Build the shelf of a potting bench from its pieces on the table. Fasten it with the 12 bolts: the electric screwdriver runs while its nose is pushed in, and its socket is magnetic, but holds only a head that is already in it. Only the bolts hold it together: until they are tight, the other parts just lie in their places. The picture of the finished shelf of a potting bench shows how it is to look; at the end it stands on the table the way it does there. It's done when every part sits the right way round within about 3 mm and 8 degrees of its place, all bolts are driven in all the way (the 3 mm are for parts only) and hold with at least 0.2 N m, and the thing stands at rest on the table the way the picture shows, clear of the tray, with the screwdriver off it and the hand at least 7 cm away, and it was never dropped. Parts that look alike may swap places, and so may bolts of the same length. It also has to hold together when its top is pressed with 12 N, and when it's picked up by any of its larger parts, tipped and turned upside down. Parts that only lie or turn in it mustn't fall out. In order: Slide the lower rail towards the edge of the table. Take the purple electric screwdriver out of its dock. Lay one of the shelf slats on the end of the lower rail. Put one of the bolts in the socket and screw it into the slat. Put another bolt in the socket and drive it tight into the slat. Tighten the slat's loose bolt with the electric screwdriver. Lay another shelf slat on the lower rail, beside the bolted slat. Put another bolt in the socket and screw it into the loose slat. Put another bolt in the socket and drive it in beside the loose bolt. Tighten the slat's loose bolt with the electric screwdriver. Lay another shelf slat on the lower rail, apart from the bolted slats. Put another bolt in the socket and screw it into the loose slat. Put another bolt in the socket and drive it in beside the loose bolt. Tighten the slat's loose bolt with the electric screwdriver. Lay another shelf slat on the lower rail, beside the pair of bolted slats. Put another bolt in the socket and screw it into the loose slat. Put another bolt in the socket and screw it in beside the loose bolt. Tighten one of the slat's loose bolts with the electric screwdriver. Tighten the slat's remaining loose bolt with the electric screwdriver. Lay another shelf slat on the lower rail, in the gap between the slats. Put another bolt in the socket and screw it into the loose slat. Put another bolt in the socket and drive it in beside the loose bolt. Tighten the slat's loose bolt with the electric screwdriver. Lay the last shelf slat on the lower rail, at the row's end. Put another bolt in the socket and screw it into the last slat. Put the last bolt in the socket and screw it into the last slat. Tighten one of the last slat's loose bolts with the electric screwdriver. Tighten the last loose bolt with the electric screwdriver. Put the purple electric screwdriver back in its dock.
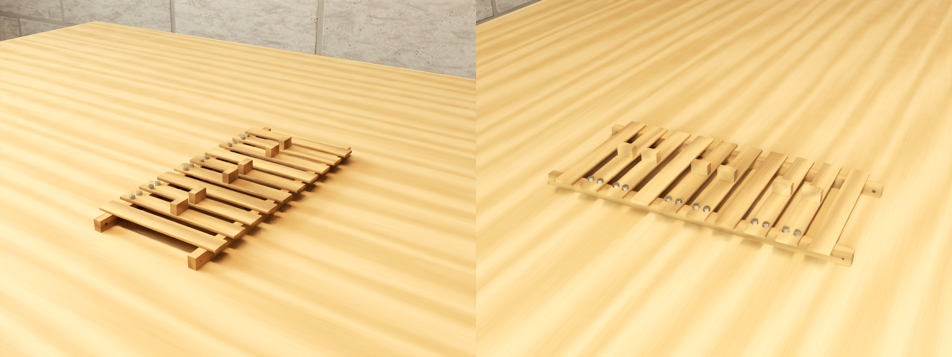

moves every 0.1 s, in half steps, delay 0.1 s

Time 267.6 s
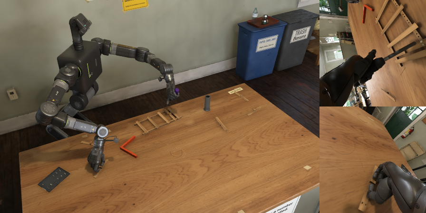C537 R398806524501600500465500406009t518530607i518565608m507543574r490540566l479539560e340715540 L517769632569570480547478586000t563403579i521466582m505472568r489473564l471455575e455727725

Rt500501499i500499500
Rt500505500i500495501
hold
Rt500504500i501495500
Rt500498500i501495500
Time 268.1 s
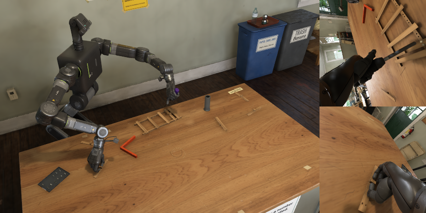C537 R398806523501600500465500406004t518533607i518561608m507543574r490540566l479539560e340715540 L517768632569570480547478586000t563403579i521466582m505472568r489473564l471455575e455727725

Rt500499499i500499499m500500499r500500499l500500499
Rt500500499i500499499m500500497r500500497l501500498
R499494503t500503499i500498499l501500497
R498484501m500500497r500500497
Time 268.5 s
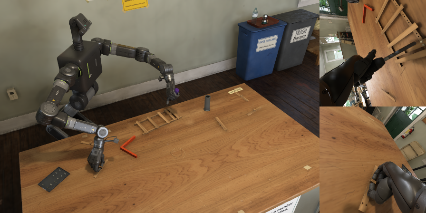C537 R398807523501600500465500406003t518533606i519558607m507543572r490540564l479539558e340715540 L517769632569570480547478586000t563403579i521466582m505472568r489473564l471455575e455727725

R500468500m500500497r500500497l500500497
R501456502t500502499i500498500m500500497r500500497
R499452503t500502499m500500497l500501498
R499456503m500500497r500501498
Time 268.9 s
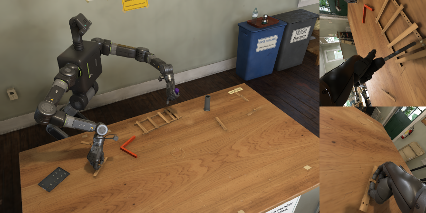C537 R398801523501600500465500406000t518535605i519556607m507544569r490540561l479539555e338714540 L517769632569570480547478586000t563403579i521466582m505472568r489473564l471455575e455727725

R498470504t500502499i500498499m500501498l500501499
Rt500502500l500501499
R498494501
hold
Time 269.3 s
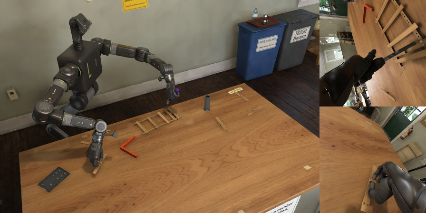C537 R398796524501600500465500406000t517536606i519555607m507544566r490541559l479540554e336713540 L517769632569570480547478586000t563403579i521466582m505472568r489473564l471455575e455727725

Ri500497499
Rt500503499
hold
hold
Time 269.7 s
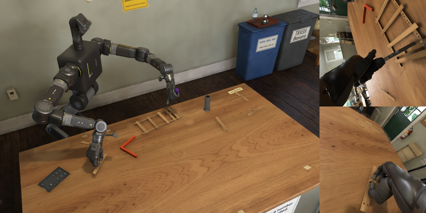C537 R398796523501600500465500406000t517536606i519555607m507544566r490541559l479540554e336713540 L517769632569570480547478586000t563403579i521466582m505472568r489473564l471455575e455727725

hold
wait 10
Rt501502499
hold
hold
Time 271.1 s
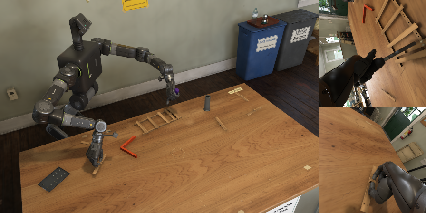C537 R398796523501600500465500406000t517536606i519555607m507544566r490541559l479540554e336713540 L517769632569570480547478586000t563403579i521466582m505472568r489473564l471455575e455727725

hold
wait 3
Ri501497498
hold
hold
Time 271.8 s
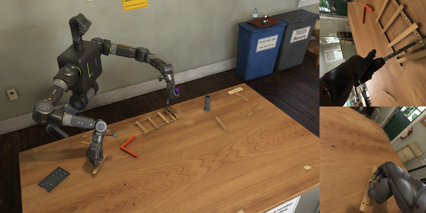C537 R398796523501600500465500406000t518536606i519555607m507544566r490541559l479540554e336713540 L517769632569570480547478586000t563403579i521466582m505472568r489473564l471455575e455727725

hold
hold
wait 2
R501498506 L499494505
R512496516500496500500 L506486515
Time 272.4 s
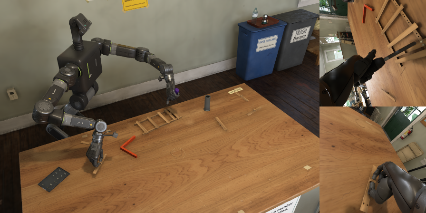C537 R398796523501600500465500406000t518536606i519555607m507544566r490541559l479540554e336713540 L517769632569570480547478586000t563403579i521466582m505472568r489473564l471455575e455727725

R525496532500492500500 L516474528
R544496551498488501500 L532456546
R554498566498486501500 L541444562
R564494574500482500500 L547436572
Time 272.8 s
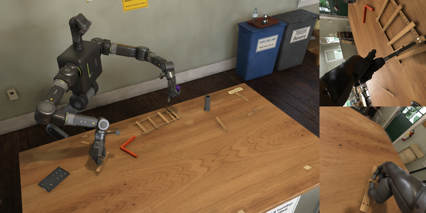C537 R402796529501600500470500405000t518536606i519555607m507544566r490541559l479540554e340714540 L520764636569569480547478586000t563403579i521466582m505472568r489473564l471455575e455726727

R566492577500482500500e567512500 L545434573
R566490577500482500500 L547432572
R567490579500480500500 L549428569
R568494581502480499500 L549428569
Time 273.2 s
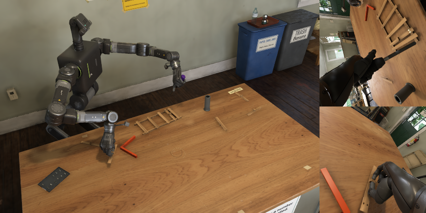C537 R415795543500600499481500402000t518536606i519555607m507544566r490541559l479540554e353717540 L530753650569569479547478586000t563403579i521466582m505472568r489473564l471455575e456720733

R569498583500482500500 L544436567
R570498584500482500500 L535448556
R568496585500480500500e588514528 L523464540
R569492583502480499500 L511480519
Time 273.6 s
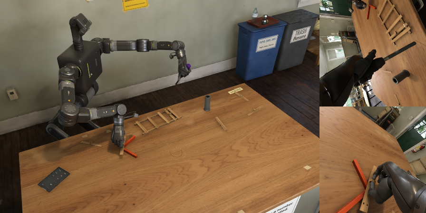C537 R429795559500600500494500400000t518536606i519555607m507544566r490541559l479540554e369721543 L539741663569569479547479586000t563403579i521466582m505472568r489473564l471455575e457712733

R572490581502480499500
R569490578500482500500
R566492577499482498500e578508543
R565492580499482498500t500502500
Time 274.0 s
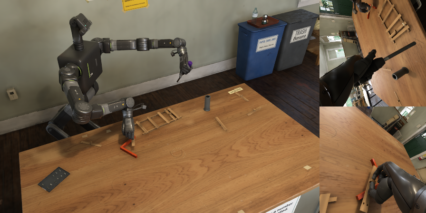C537 R443794575500600500508500400000t518536606i519555607m507544566r490541559l479540554e385723550 L541738665569570479547479585000t563403579i521466582m505472568r489473564l471455575e457711732

R568494581499480498500
R569494583500480500500
R571496582502480499500e568504562
R572498581502480499500
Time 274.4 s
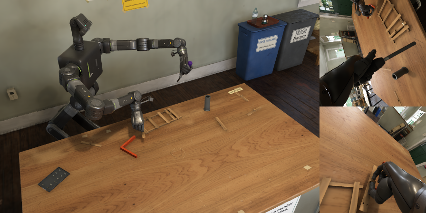C537 R456793590500600500521500402000t518535606i519555607m507544566r490541559l479540554e399725560 L541738665569569480547478586000t563403579i521466582m505472568r489473564l471455575e457711732

R571498579499480498500
R569498578499482498500t501503499
R570496580501482497500e555500575
R571496582502482499500
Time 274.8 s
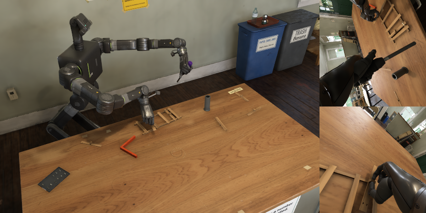C537 R471793606500600500533500406000t518536606i519555607m507544566r490541559l479540554e411726573 L541739665569570480547478586000t563403579i521466582m505472568r489473564l471455575e457711732

R571494582500480500500
R568496581500480500500
R567496579501480497500
R558502573501482497500e531500581
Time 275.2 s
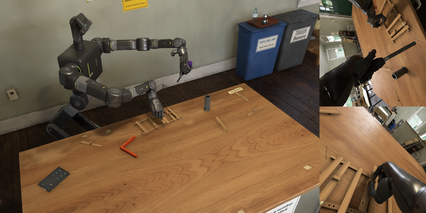C537 R485793622499600500545501411000t518536606i519555607m507544566r490541559l479540554e420726589 L541739665569570480547478586000t563403579i521466582m505472568r489473564l471455575e457711732

R547508561499486498500
R527520535499492498500i500497499
R510526513 L495494499
R499520498
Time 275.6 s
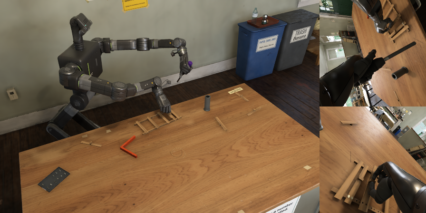C537 R495795634500600500554500416000t518536606i519555607m507544566r490541559l479540554e425727603 L541739665569570480547479586000t563403579i521466582m505472568r489473564l471455575e457711733

Rt500503499
hold
hold
hold
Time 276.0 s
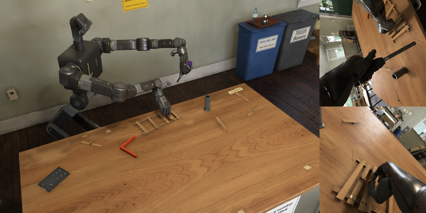C537 R495797634500600500554500416000t518536607i519555607m507544566r490541559l479540554e425728604 L541738665569569480547478586000t563403579i521466582m505472568r489473564l471455575e457711733

hold
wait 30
R497500499
R498510497
R500522496
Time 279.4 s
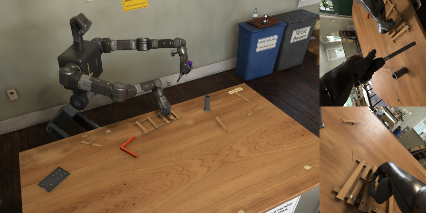C537 R495798634500600500554500416000t518536607i519555607m507544566r490541559l479540554e425729604 L541738665569569479547479586000t563403579i521466582m505472568r489473564l471455575e457711733

R500526496
R501522497
R499516498
R497512499
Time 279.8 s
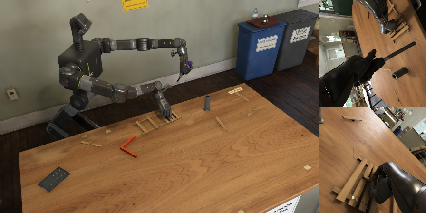C537 R496803634500600500554500416000t518536607i519555607m507544566r490541559l479540554e424731605 L541738665569570480547479586000t563403579i521466582m505472568r489473564l471455575e457711733

R497508499
hold
hold
hold
Rt500503499
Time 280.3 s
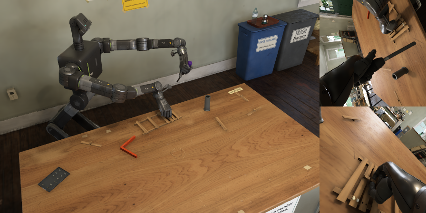C537 R496803634501600500554500416000t518536606i519555607m507544566r490541559l479540554e424732606 L541738665569569479547479586000t563403579i521466582m505472568r489473564l471455575e457711732

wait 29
R496498498
R496492498
R493490495
R491492496500498500500
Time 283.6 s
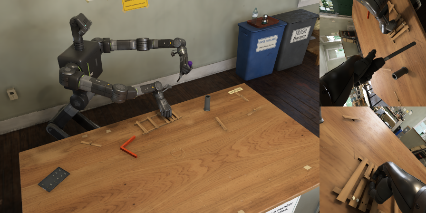C537 R496803634500600500554500416000t518536606i519555607m507544566r490541559l479540554e424732605 L541739665569570479547479586000t563403579i521466582m505472568r489473564l471455575e457711732

hold
R497502499
R499504498
R498508501
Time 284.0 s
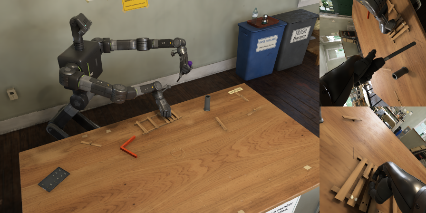C537 R495803633501600500554500416000t518536606i519555608m507544566r490541559l479540554e424732604 L541738665569569480547479586000t563403579i521466582m505472568r489473564l471455575e457711733

R497506499
R496506500
hold
hold
hold
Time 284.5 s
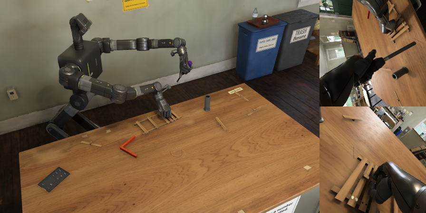C537 R495803633501600500554499416000t518536606i519555607m507544566r490541559l479540554e424732604 L541738665569569479547479586000t563403579i521466582m505472568r489473564l471455575e457711732

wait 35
Rt500502499i501498499
Rt500501500i500499500
Rt500499500i500501500
R497506499t500498500
Rt500497501i500502501
Rt500497501i499503501
Rt500494501i499509501m500500501r500500501l500500501
Rt500492502i498511502m500499504r500500502l500499502
Rt500492502i498511502m500500502r500500503l501498503
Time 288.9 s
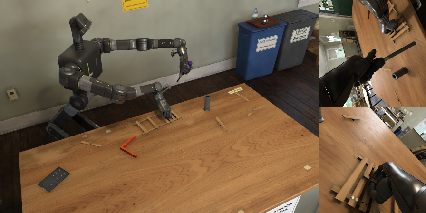C537 R495804633501600500555500416004t518532605i519559605m507544567r490541560l479540554e424732604 L541738665569569480547479586000t563403579i521466582m505472568r489473564l471455575e457711732

Rt500493503i498509503m499500505r499500503l501498503
R495504499t500494502m499500505r499500503
Rt500498501i500502501r500499504l500500503
R495504499t500502500i500497500m500499500r500499501l500501501
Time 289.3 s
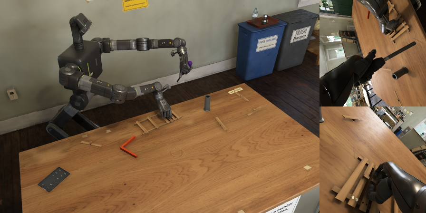C537 R495804633501600500555500416013t517527606i517567607m506544573r490541564l479538557e424732604 L541738665569569479547479586000t563403579i521466582m505472568r489473564l471455575e457711732

R495496499m500500497r500500498l500501499
R495486499t500503500l501500497
R497472499i500498500m500500497r500500497l500500497e504480495
R500460500t500502500i500498500m500500497r500500497
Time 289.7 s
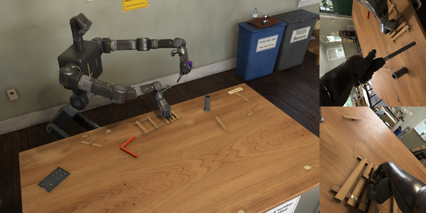C537 R495802633500600500555500416009t517529606i518564607m506543571r490541563l479539556e424732604 L541739665569570480547479586000t563403579i521466582m505472568r489473564l471455575e457711732

R499460498m500500497l500501498
R497466499t500499501i500501501m500501504r500500502l500500502
R496478498m500502504
Rm500500506
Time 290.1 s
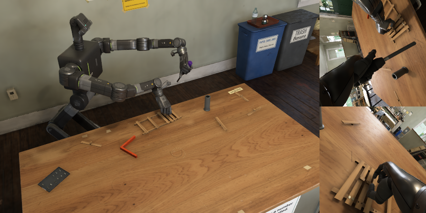C537 R495796634501600500555500416008t517530606i518563607m506544570r490540562l479539556e425728602 L541738665569569480547479586000t563403579i521466582m505472568r489473564l471455575e457711733

Rt500499500m500500502r500500502l500500502
Rr500500502
Rm500500501r500500502l500500502
Rr500500502
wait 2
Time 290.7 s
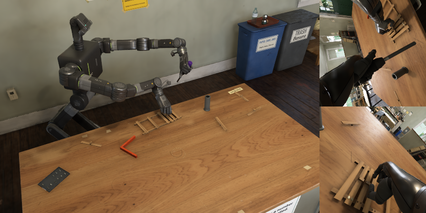C537 R495795633500600500555500416010t517529606i518564608m506544574r490540566l478539559e425727602 L541738665569569479547479586000t563403579i521466582m505472568r489473564l471455575e457711733

B496494493
B488485481
B478473468
B470464456
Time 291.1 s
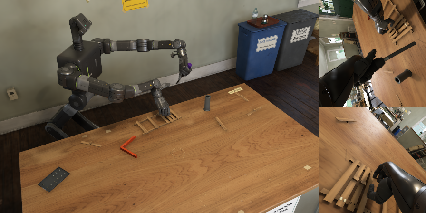C537 R490796626500600500552500414010t517529606i518564608m506544574r490540566l478539559e420727598 L538739657568570477550479584000t563403579i521466582m505472568r489473564l471455575e455711728

R490494494 B464457448
B460453441
B459451440
B460452440
